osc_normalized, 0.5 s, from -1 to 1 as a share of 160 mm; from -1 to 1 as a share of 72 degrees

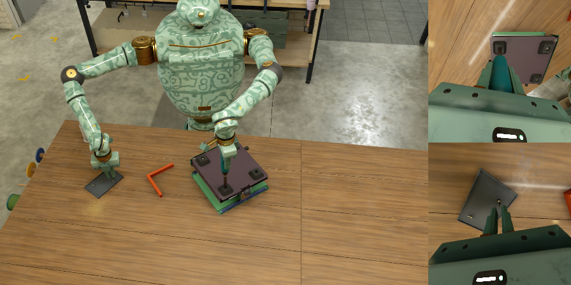R 423 -433 46, 0 0 -100, -6 100 0, 9. L 595 52 270, 0 0 -100, -97 -22 0, 31. Base. Camera 1527 -39 1385, -68 4 -73, 9 100 -3

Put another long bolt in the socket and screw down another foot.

[0.000, 0.000, 0.000, 0.000, 0.000, 0.000, 0.82, 0.004, 0.025, 0.000, 0.000, 0.000, 0.000, 0.61, 0.000, 0.000, 0.000]
